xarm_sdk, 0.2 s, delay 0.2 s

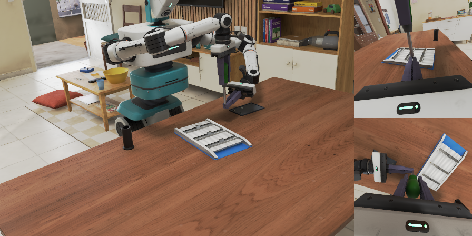R 422 71 206, 1 1 -100, 21 -98 0, 35. L 419 82 87, 20 -95 -24, -98 -21 0, 2. Base. Camera 1553 -1097 722, -73 57 -39, 64 77 -7
right.set_servo_cartesian([422.1, 70.6, 206.0, -179.8, -0.4, 12.1])
right.set_gripper_position(230)
left.set_servo_cartesian([419.3, 82.1, 86.6, -179.9, -76.3, -78.0])
left.set_gripper_position(11)
base.move(0.0, 0.0, 0.0)

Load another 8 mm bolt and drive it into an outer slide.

right.set_servo_cartesian([422.3, 70.6, 200.8, -180.0, -0.4, 12.1])
right.set_gripper_position(0)
left.set_servo_cartesian([419.3, 82.2, 88.8, -179.9, -76.7, -78.1])
left.set_gripper_position(0)
base.move(-0.1, 0.0, 0.0)
